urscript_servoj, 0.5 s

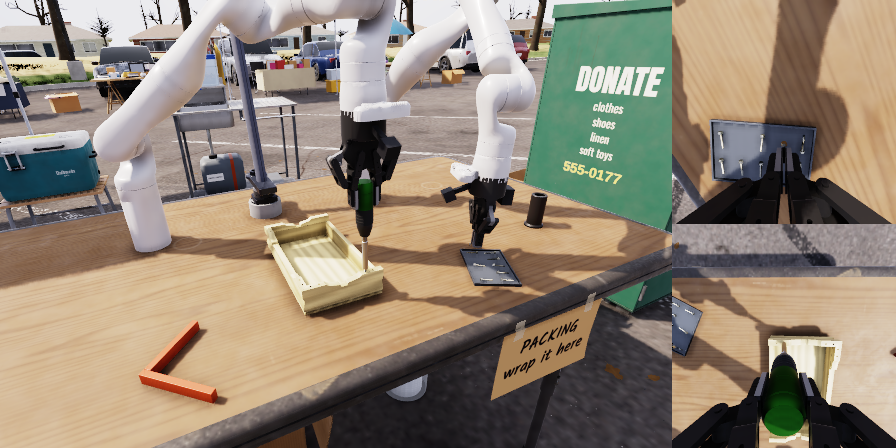R joints 60 52 54 53 -41 90 -20, 530 71 227, 0 1 -100, 0 -100 -1, 33. L joints -31 45 -37 101 32 45 95, 521 369 63, 1 -6 -100, -90 43 -3, 2. Camera 1073 -218 460, -83 35 -43, 41 91 -4
servoj([1.0480, 0.9145, 0.9495, 0.9199, -0.7077, 1.5661, -0.3477]) # right
rq_move(156) # right
servoj([-0.5332, 0.7870, -0.6427, 1.7614, 0.5531, 0.7819, 1.6509]) # left
rq_move(249) # left

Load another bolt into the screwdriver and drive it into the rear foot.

servoj([1.0595, 0.9163, 0.9466, 0.9589, -0.7063, 1.5351, -0.3370]) # right
rq_move(254) # right
servoj([-0.8347, 0.8189, -0.8574, 1.8062, 0.3015, 0.8046, 1.7987]) # left
rq_move(255) # left
